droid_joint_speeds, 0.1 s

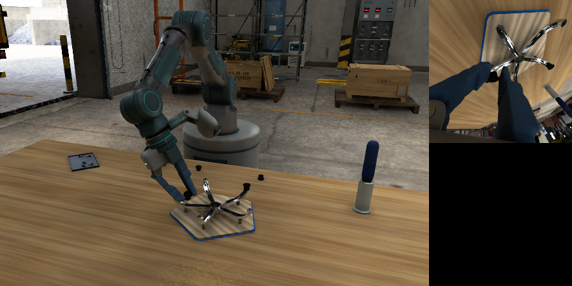R joints -1 47 75 27 68 -61, 664 114 856, -13 42 -90, -73 57 37, 20. Torso joints 73. Base. Camera 1384 407 1265, -90 -28 -34, -31 95 1

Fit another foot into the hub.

[-0.06, 0.15, -0.15, 0.49, -0.17, -0.22, 1.00, 0.000, 0.000, 0.000, 0.00]
